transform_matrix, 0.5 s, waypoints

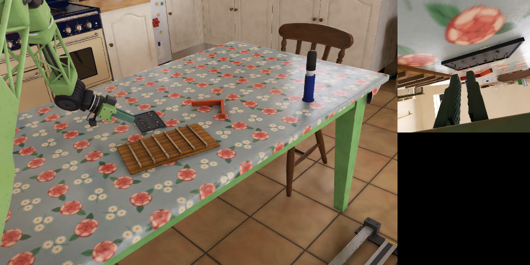R 978 12 41, 31 -74 -60, 92 38 0, 12. Base. Camera -150 -360 633, 86 10 -50, 8 -99 -7
matrix: -0.229 0.923 0.308 0.978 0.551 0.384 -0.741 0.012 -0.803 0.000 -0.596 0.041; gripper: 0.012
base: 0.000 0.000 0.000

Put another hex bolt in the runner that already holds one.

matrix: -0.223 0.921 0.318 0.994 0.528 0.388 -0.755 -0.027 -0.819 -0.001 -0.573 0.010
